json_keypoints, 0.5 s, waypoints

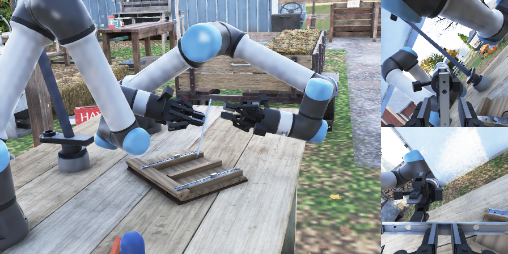R 412 60 171, 92 25 -30, 4 -83 -56, 17. L 500 130 176, -94 -24 25, -34 51 -79, 36. Camera 804 -1100 524, -32 90 -30, 95 32 -5
{"right": {"points": [301.6, 30.9, 207.6, 411.4, 75.5, 181.7, 412.8, 45.1, 161.0]}, "left": {"points": [612.8, 158.5, 146.0, 490.7, 143.7, 153.8, 509.7, 115.4, 198.0]}}

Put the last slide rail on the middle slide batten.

{"right": {"points": [334.6, 23.9, 243.3, 419.8, 48.4, 161.8, 413.8, 31.4, 152.9]}, "left": {"points": [623.8, 161.9, 141.8, 501.8, 147.0, 150.2, 521.1, 118.8, 194.4]}}
